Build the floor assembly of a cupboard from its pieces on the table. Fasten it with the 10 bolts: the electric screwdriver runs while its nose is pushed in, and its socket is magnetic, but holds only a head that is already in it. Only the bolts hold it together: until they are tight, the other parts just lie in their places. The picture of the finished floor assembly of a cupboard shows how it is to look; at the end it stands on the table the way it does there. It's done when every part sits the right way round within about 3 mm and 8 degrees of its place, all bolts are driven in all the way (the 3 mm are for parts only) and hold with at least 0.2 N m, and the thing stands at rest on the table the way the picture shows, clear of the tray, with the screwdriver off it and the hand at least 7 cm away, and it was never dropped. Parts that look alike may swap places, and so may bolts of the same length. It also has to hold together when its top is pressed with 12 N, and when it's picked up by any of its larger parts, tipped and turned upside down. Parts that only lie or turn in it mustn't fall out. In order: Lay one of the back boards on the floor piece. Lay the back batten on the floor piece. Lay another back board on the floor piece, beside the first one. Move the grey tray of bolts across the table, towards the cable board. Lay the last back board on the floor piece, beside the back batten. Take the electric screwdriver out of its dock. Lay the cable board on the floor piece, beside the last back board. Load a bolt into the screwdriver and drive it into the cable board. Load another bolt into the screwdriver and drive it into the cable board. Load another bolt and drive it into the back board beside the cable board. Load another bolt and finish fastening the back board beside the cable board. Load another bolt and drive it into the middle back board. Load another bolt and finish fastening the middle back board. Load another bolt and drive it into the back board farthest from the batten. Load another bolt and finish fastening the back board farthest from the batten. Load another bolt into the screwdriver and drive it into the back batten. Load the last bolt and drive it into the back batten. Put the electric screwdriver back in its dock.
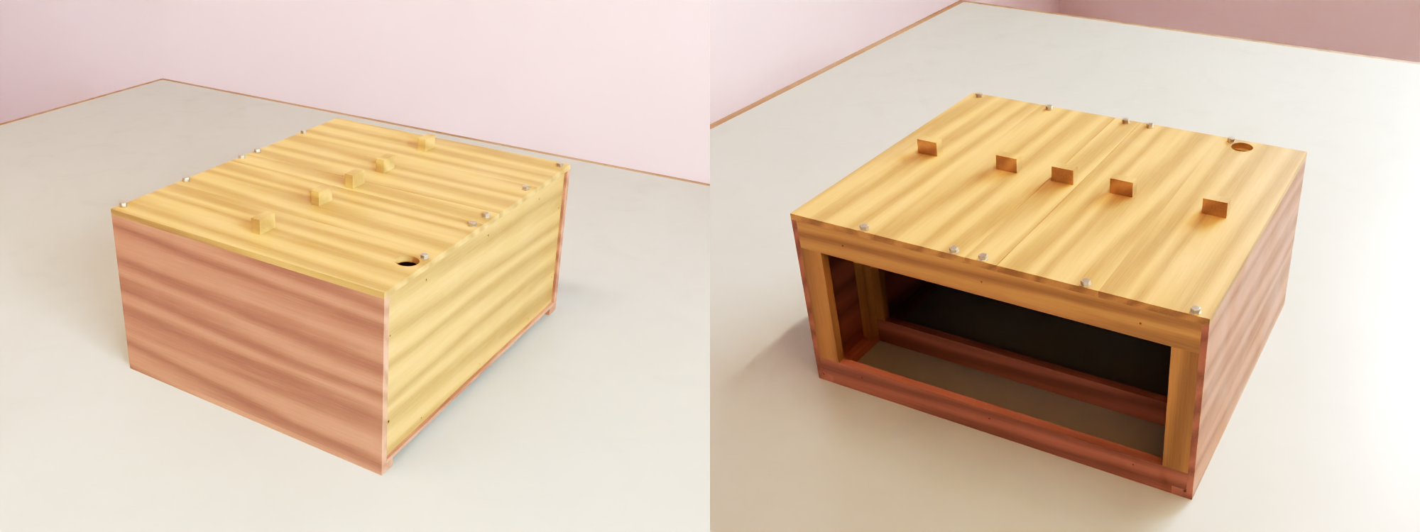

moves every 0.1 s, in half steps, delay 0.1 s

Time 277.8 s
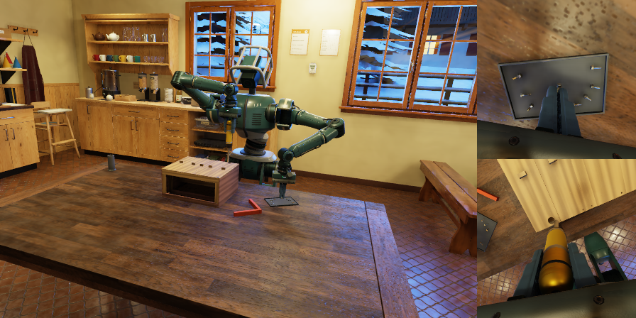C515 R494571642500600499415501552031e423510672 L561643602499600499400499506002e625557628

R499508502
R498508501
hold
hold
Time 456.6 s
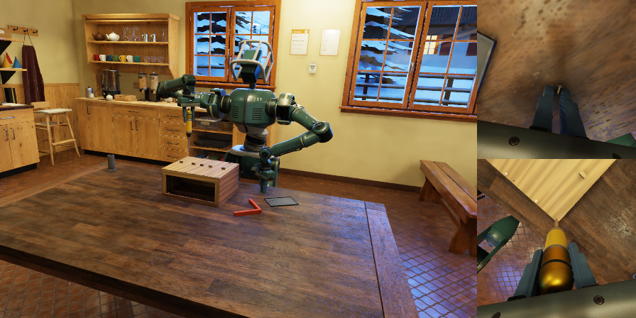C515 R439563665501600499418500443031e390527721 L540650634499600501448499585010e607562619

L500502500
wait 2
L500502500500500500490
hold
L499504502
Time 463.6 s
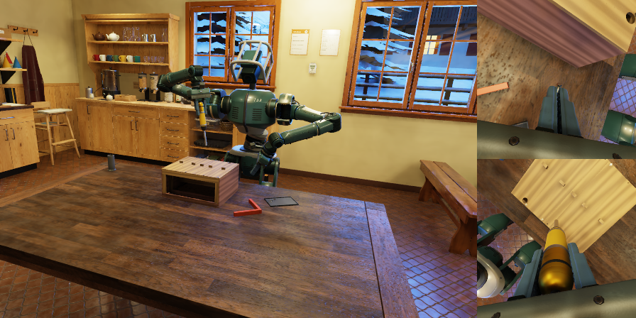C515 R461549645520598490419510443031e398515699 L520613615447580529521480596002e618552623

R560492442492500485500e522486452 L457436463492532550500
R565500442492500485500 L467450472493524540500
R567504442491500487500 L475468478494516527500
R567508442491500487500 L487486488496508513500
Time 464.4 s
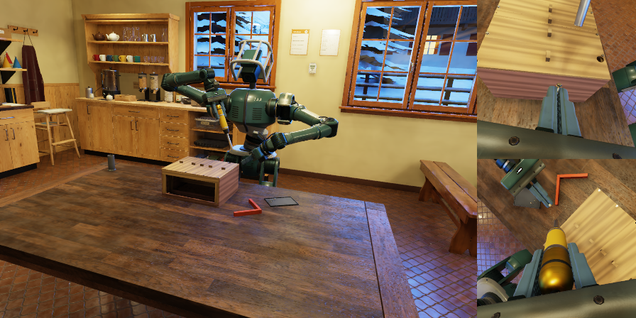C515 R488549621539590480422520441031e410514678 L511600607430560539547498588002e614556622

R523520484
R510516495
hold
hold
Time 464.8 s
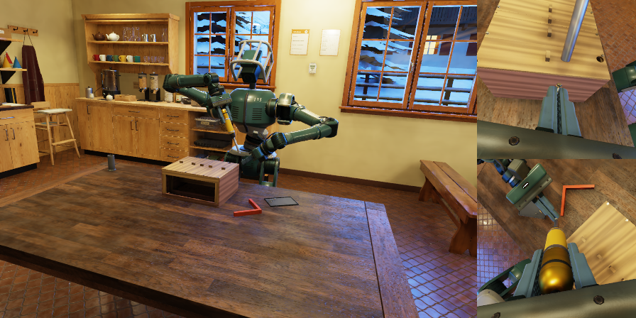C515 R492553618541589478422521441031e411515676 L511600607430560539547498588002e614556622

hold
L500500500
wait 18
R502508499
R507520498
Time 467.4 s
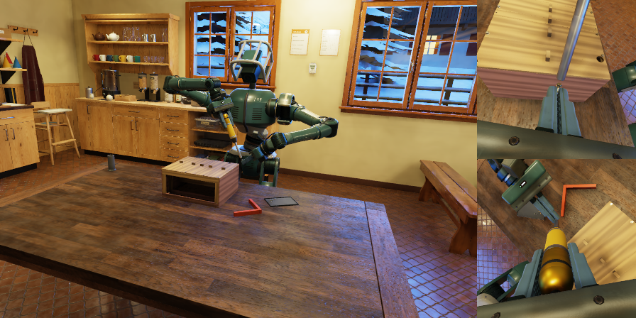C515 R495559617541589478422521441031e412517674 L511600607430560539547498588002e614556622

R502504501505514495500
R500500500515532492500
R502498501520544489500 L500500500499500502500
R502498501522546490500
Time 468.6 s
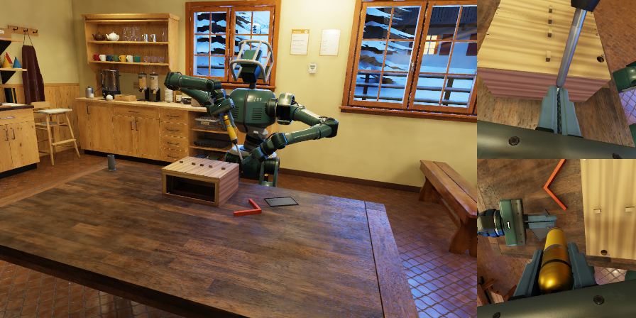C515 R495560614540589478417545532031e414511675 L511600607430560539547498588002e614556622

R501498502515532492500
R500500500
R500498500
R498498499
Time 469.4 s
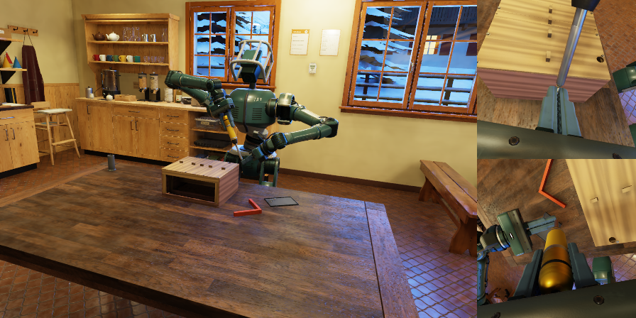C515 R495559614539589478424545547031e415510676 L511600607430560539547499588002e614556622

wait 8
R500496500
hold
hold
R499498502
hold
hold
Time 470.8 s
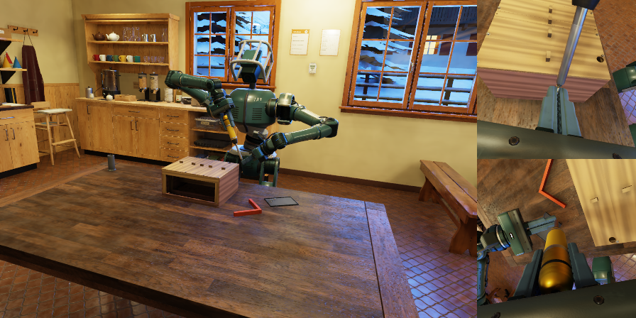C515 R495559614539589478424545547031e415510676 L511600607430560539547498588002e615556622

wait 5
R501498498
R502500499
R502502499495488503500
R500502500486470506500
R498500501481458509500
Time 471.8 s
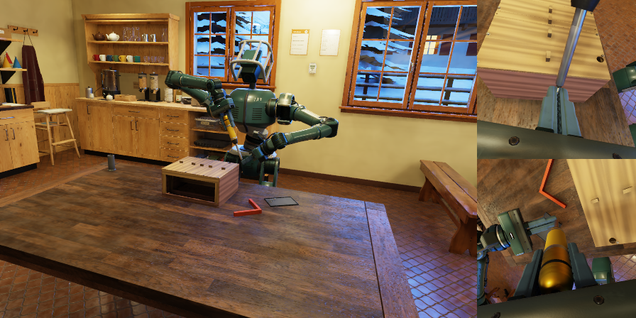C515 R495560614540589478421545541031e414511675 L511600607430560539547499588002e615556622

R499500502480454511500
R501498502480454511500e499506498
R502498501480454511500
R500498500480454511500
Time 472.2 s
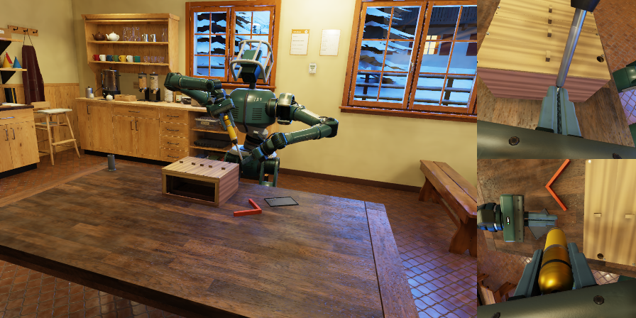C515 R496559615540589478409542505031e414513674 L511600607430560539547498588002e614556622

R499500498480454511500
R498500499480454511500
R498500499478454510500
R498498499478454510500
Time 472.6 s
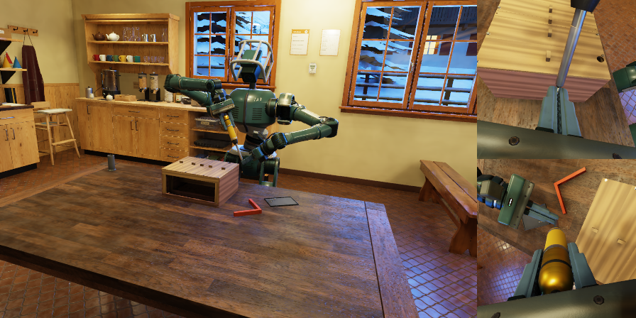C515 R496560615540589478411533468031e413516673 L511600607430560539547498588002e614556622

R500498500480454511500
R500496500485466508500
R501498502493484504500
R499496502
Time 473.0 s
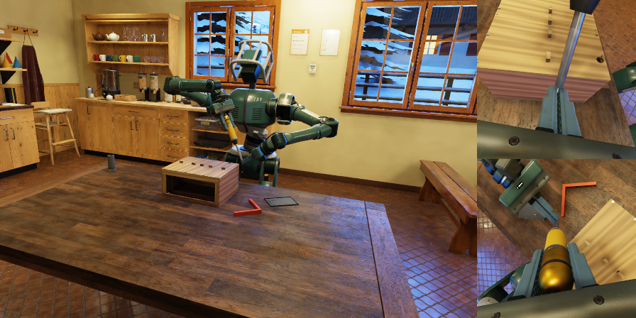C515 R496560616540589478422521441031e413518673 L511600607430559539547499588001e615556622

hold
R498494501
hold
hold
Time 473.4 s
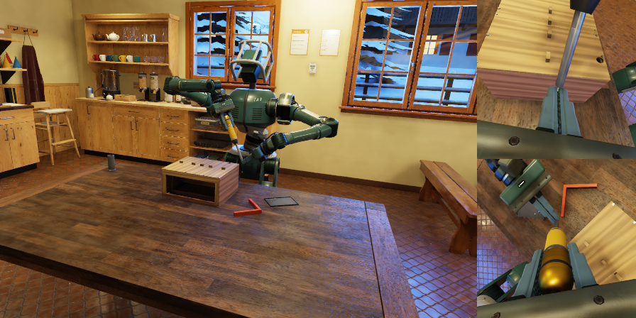C515 R496560616541589478422521441031e413518673 L511600607430559539547499588001e615556622

hold
hold
hold
hold
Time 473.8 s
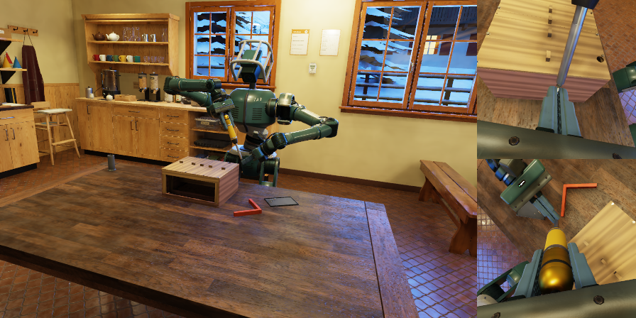C515 R495560616540589478422521441031e413518673 L511600607430560539547498588002e615556622

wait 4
R500496500
hold
hold
hold
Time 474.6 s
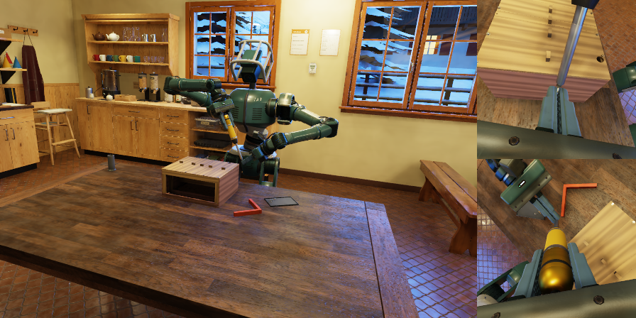C515 R495559616540589478422521441031e413518673 L511600607430560539547498588002e615556622

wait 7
R499496502
R496488505
R492480506
R490474505
R488472505
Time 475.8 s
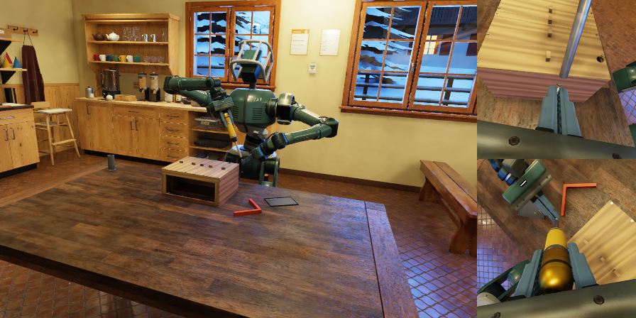C515 R494556617540589479422521441031e412517674 L511600607430560539547498588002e615556622

R488476505
R491482504e497488512
R495488503
L500500500
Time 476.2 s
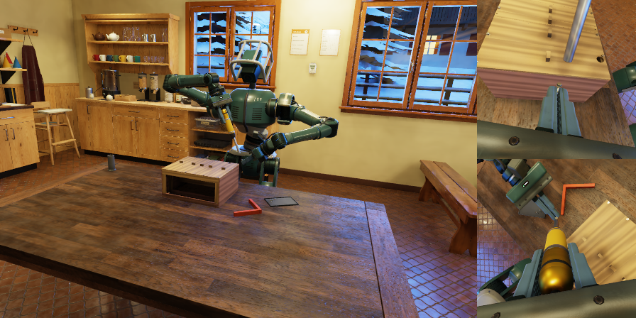C515 R492552618540589478422521441031e411515676 L511600607430560539547498588002e614556622

hold
hold
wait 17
R502506499
R510520495
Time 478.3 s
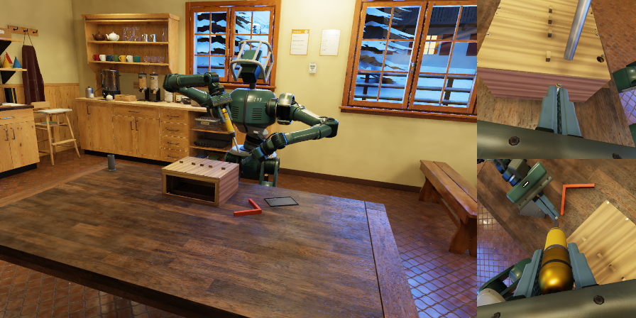C515 R492553618540589478422521441031e411515676 L511600607430560539547499588002e614556622

R514528494
R514528494
R510522495
R505514495
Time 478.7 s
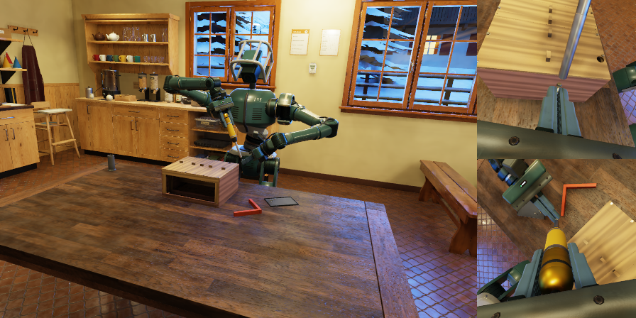C515 R495559617540589478422521441031e413517673 L511600607430560539547498588002e614556622

R502506499505512497500
R500500500513530491500
R499498502518542488500
R499498502520546489500
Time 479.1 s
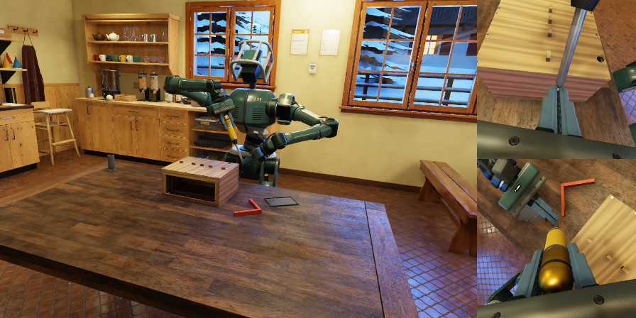C515 R495560616541589478414529458031e413516674 L511600607430560539547498588002e614556622

R501498502520546489500
R503498503520546489500
R502498501522546490500
R502498499522546490500
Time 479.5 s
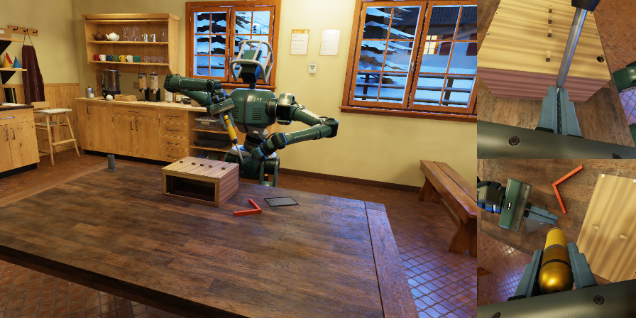C515 R496559615540589478408540494031e414514674 L511600607430560539547498588002e614556622

R502498499522546490500e508482502
R500498500520546489500
R500498500520546489500
R499498502520546489500
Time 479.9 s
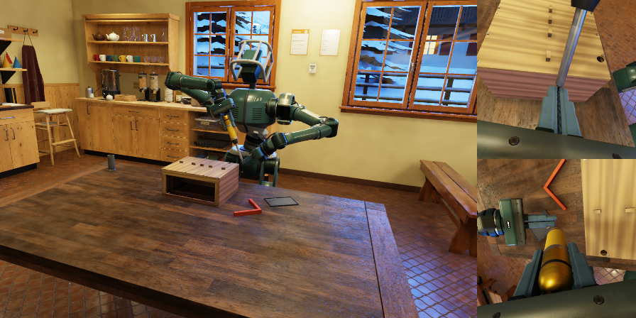C515 R495559614539589478416545532031e415511675 L511600607430560539547499588002e614556622

R501498502515534492500
R502500501
R500498500
R498496499
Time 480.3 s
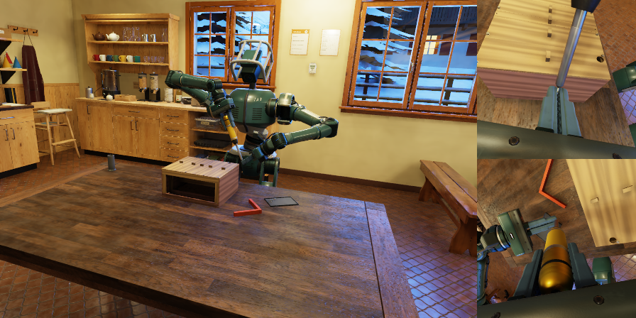C515 R495560614539589478424545547031e415510675 L511600607430559539547499588002e614556622

R498494501
hold
hold
hold
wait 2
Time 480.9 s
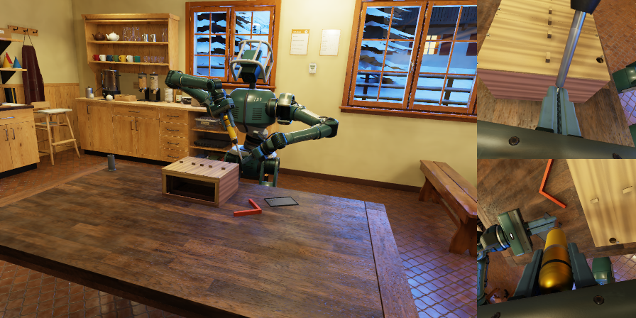C515 R495559614539589478424545546031e415510675 L511600607430559539547499588002e614556622

hold
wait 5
R500496500
hold
hold
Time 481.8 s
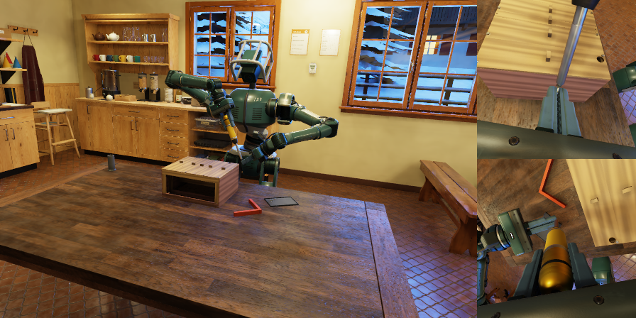C515 R495559614539589478424545546031e415510675 L511600607430560539547498588002e614556622

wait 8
R500500500
R502502499
R501502498493484502500
R500500500483466508500
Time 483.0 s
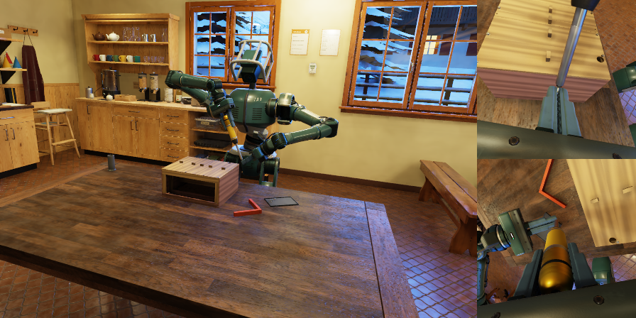C515 R495559614539589478421545542031e415510675 L511600607430560539547499588002e614556622

R499498502478456510500
R499498502478454510500
R500498500481454509500
R500498500480454511500
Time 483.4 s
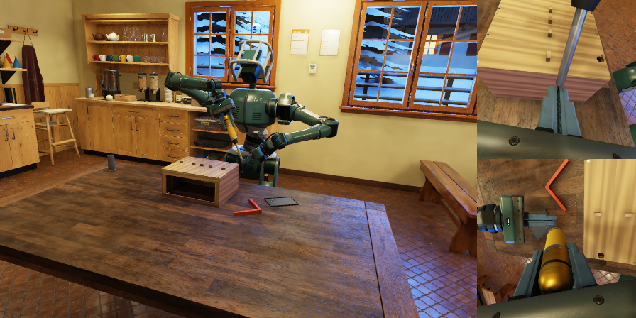C515 R496559615540589478410542507031e414513674 L511600607430560539547498588002e614556622

R501498498478454510500e499506496
R501498498478454510500
R499500498479454508500
R498500499479454508500
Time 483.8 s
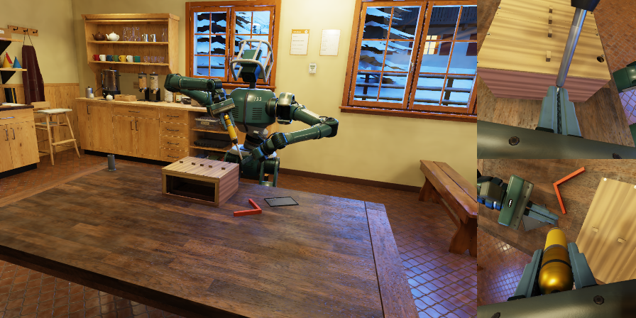C515 R496560615540589478410533470031e414515673 L511600606430560539547499588002e614556622

R500500500478454510500
R501498502480456511500
R502498501486472506500
hold
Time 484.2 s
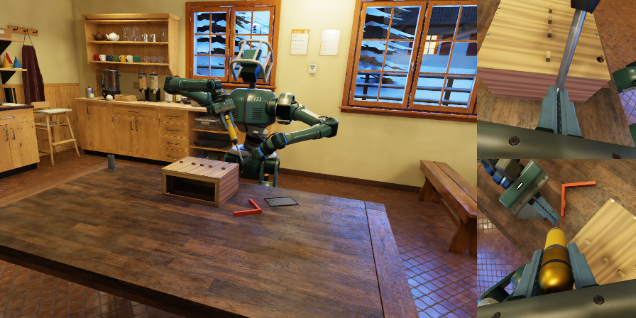C515 R496560616540589478422521441031e413517672 L511600607430560539547499588001e614556622

R500498500
R498496501501500498500
hold
hold
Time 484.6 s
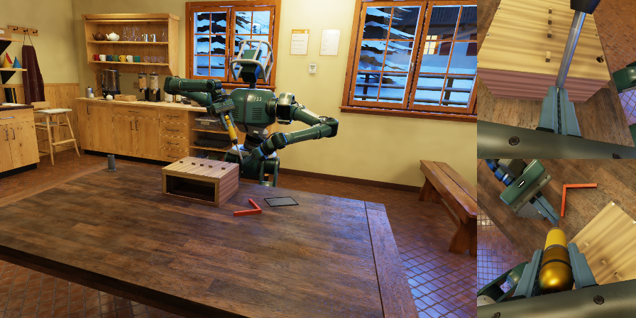C515 R496560616540589478422521441031e413518673 L511600607430559539547499588001e614556622

hold
hold
hold
hold
hold
R500496500
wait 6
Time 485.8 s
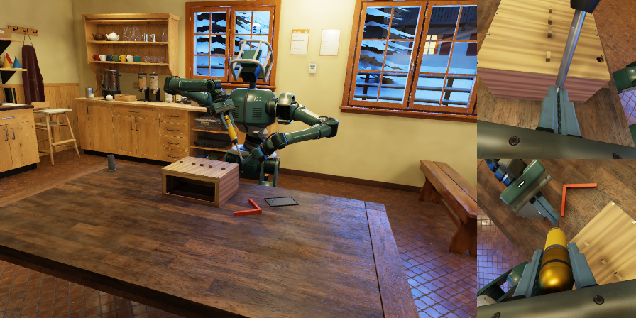C515 R496560616540589478422521441031e413518673 L511600607430559539547498588001e614556622

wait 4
L500502500500500500515
L500502500500500500509
L499500502
hold
hold
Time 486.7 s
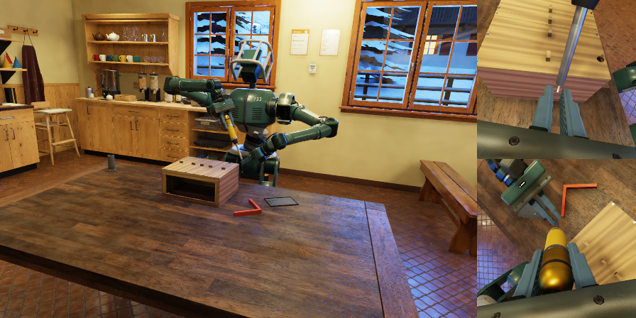C515 R496560616541589478422521441031e413518673 L511600607430559539547498588010e614556622

hold
R499496502
R498492501
R495486503
R493480504
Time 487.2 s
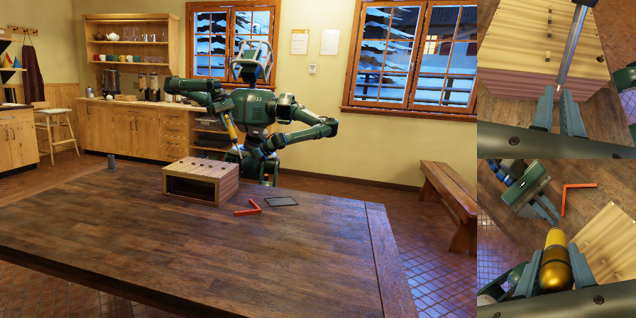C515 R495558616540589478422521441031e413517673 L511600607430559539547498588010e614556622

R489478509500500500500 L501500498
R479484517501500504500 L505500497
R466492530502500507500 L509498496503498497500
R455498541505500510500 L520500497512488487500
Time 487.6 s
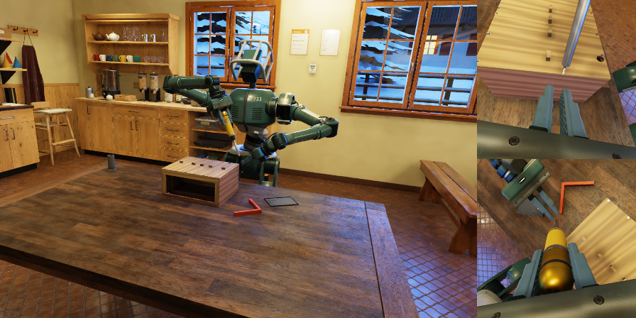C515 R491555620538590479422519441031e410516677 L512600606430560539547497588010e615556622

R444498549507500510500e473492544 L529502500522476475500
R440498551507500512500 L543504502531462465500
R437496553507500512500 L551504504537452457500
R437498553507500512500 L557502506540444453500
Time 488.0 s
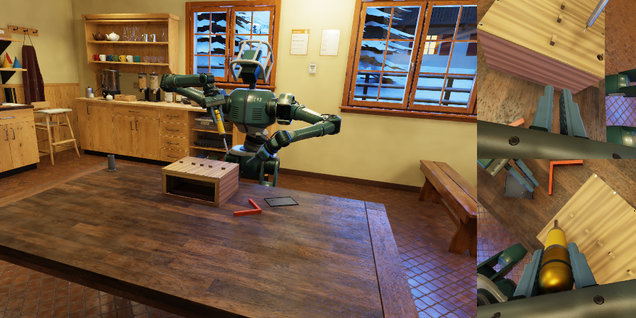C515 R478555631530594484420515442031e404515686 L520601606436568535519470593010e620551624

R437500553507500512500 L559504506540440453500
R436502555507500512500 L559502504537438457500
R436502555507500512500 L557502504535438456500
R436502555508500515500e479504552 L553506505533436457500e520470516
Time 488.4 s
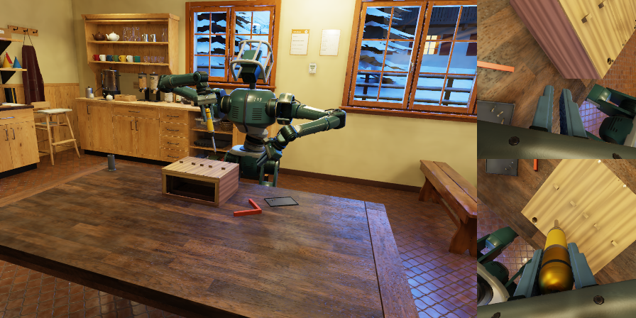C515 R465556642521597489419511443031e398517698 L532601606445579529465447578010e626545629

R439504553508500515500 L546512505531432459500
R439504553507500512500 L541520503528430460500
R437504553507500512500 L534530504528430462500
R439504553507500512500 L524536503523428463500
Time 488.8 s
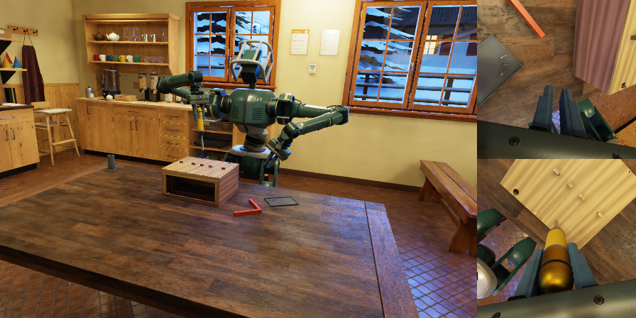C515 R452558653511599494418506443031e393520709 L541606606457588522420452536010e629541631

R441506554509500513500 L516540501521426464500
R444504549507500512500 L511546497518424466500
R451504540505500510500 L511550497516424467500e477494479
R468514524504500507500 L509550496513422468500
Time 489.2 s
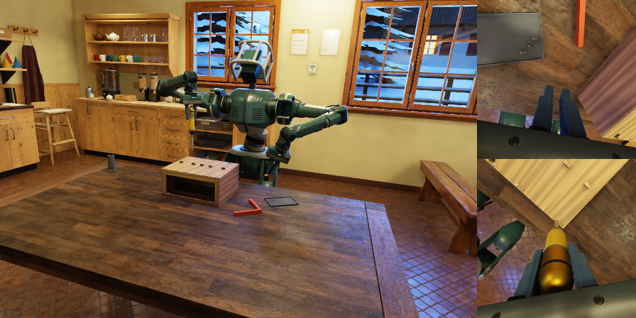C515 R440559664503600498418501443031e391524719 L545616606470594514405473481010e626541628

R487520511 L505552497509420469500
R495516503 L505558497506420471500
L505554497503420474500e463506475
Re502504501 L505554497501418475500
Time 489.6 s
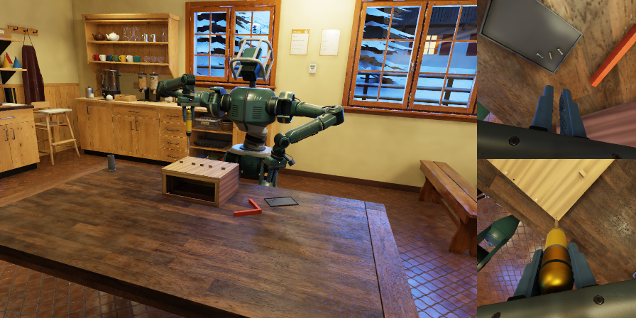C515 R438562665501600500418501443031e390525721 L547628605485599506429494430010e619542623

L503554497498418477503e460512474
L504554499495424480500
L503546497494436484496
L504544501496460491500e485536494
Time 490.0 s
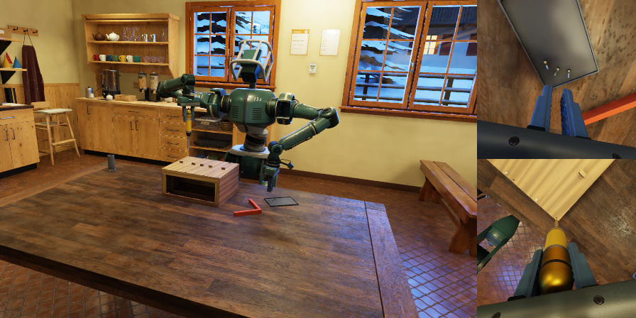C515 R438562665501600499418501443031e390526721 L548639605499600500475499403012e611545619

L502532501499482496500
L502516501
hold
hold
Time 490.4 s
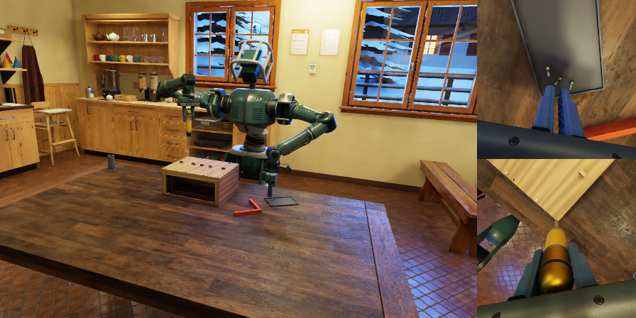C515 R438562665501600499418501443031e390526721 L548643605501600499482499402007e610549618

L500500500
hold
hold
hold
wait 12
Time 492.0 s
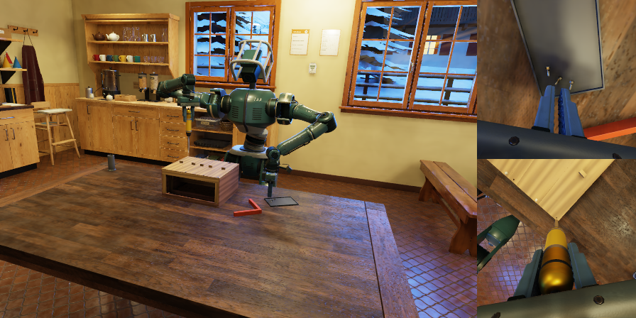C515 R438562665501600500418501443031e390526721 L548643605501600499482499402007e610549618

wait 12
R502506501 L502510501500498500500
R502516501 L502520501498496499500
R500522500 L501524502
R499522498 L502520501
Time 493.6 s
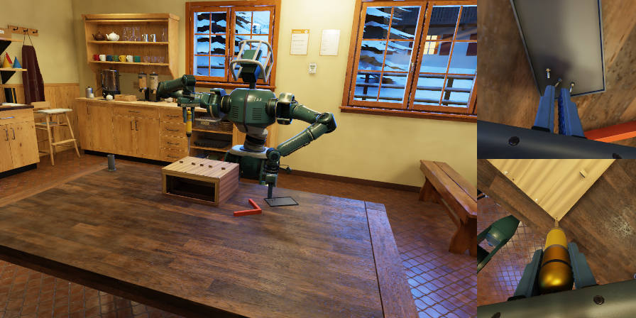C515 R439565665501600499417501444031e390528722 L548646605501600499484499401007e609551618

R499518498 L500516500
R501510498 L500514500
R500506500 L500510500
R500506500
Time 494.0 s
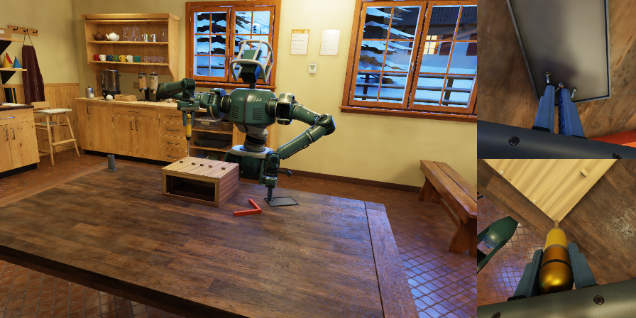C515 R438568664501600500418501443031e390529722 L549649605501600499484499401007e609553618

hold
hold
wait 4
R502498501 L500502500500500500493
R502500501
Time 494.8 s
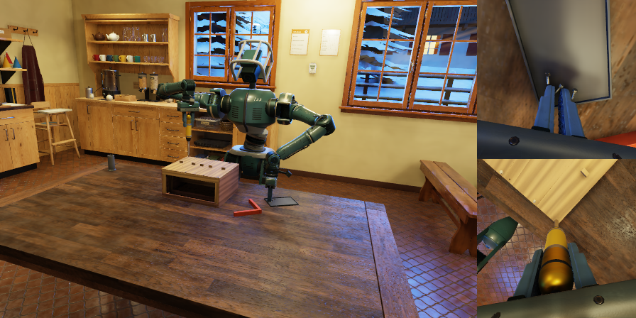C515 R438569665501600500417501444031e390529722 L549649605501600499484499401007e609553618

R502502501
R502504501
R500504500
hold
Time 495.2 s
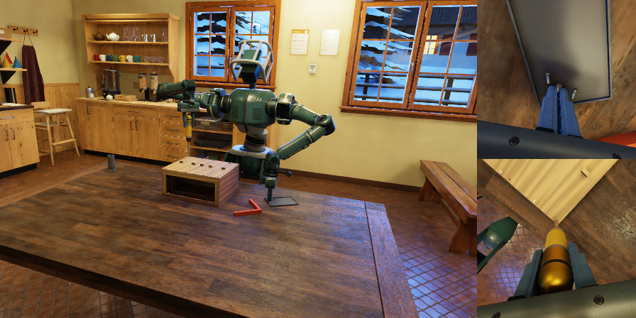C515 R439570665501600499417500444031e390529722 L548649605501600499484499401002e608553618

R498500499
R499498498
R501498496
R504498499
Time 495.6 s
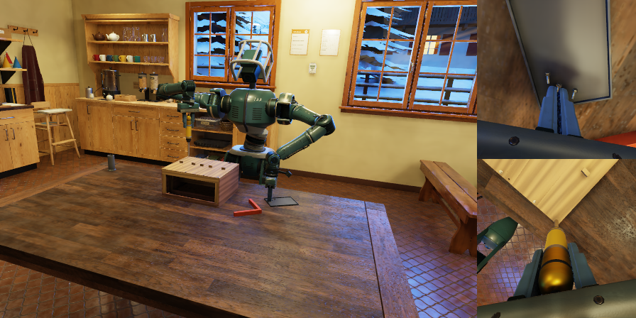C515 R438570664501600500418501443031e390529722 L548649605501600499484499401002e608553618

R506498500
R504498501 L500496500
L500492500
R499498502 L500488500
